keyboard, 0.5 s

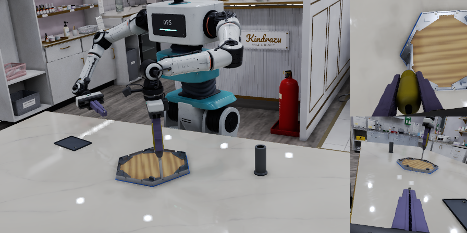R -379 640 1912, 57 23 -79, -81 0 -58, 2. L -99 579 1351, 1 100 0, -15 0 99, 34. Base. Camera 721, -2 34 94, 100 7 0

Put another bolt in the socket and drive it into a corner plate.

R> x2 L> f8 x10
